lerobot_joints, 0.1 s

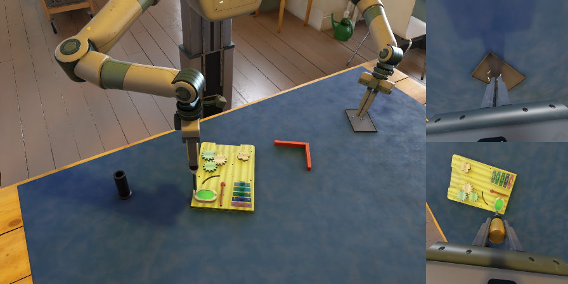R joints 52 61 -60 110 -108 91 -20, 533 -383 971, 1 1 -100, 90 -43 0, 34. L joints 16 63 -43 92 85 -54 -61, 488 422 789, 14 -40 -90, 94 33 0, 6. Torso joints 846. Base. Camera 1207 -673 1736, -64 34 -69, 47 88 0
{"right_j1.pos": 52.1, "right_j2.pos": 60.6, "right_j3.pos": -60.3, "right_j4.pos": 109.9, "right_j5.pos": -107.9, "right_j6.pos": 91.4, "right_j7.pos": -19.8, "right_grip.pos": 27, "left_j1.pos": 15.9, "left_j2.pos": 63.1, "left_j3.pos": -42.9, "left_j4.pos": 92.3, "left_j5.pos": 84.5, "left_j6.pos": -53.7, "left_j7.pos": -60.6, "left_grip.pos": 5, "t1.pos": 846.4, "forward.pos": 0.0, "left.pos": 0.0, "turn_left.pos": 0.0}

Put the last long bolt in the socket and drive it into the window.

{"right_j1.pos": 52.1, "right_j2.pos": 60.7, "right_j3.pos": -60.3, "right_j4.pos": 110.2, "right_j5.pos": -107.8, "right_j6.pos": 91.5, "right_j7.pos": -19.7, "right_grip.pos": 0, "left_j1.pos": 20.2, "left_j2.pos": 59.2, "left_j3.pos": -44.4, "left_j4.pos": 88.8, "left_j5.pos": 83.6, "left_j6.pos": -58.2, "left_j7.pos": -66.0, "left_grip.pos": 0, "t1.pos": 846.6, "forward.pos": 0.0, "left.pos": 0.0, "turn_left.pos": 0.0}
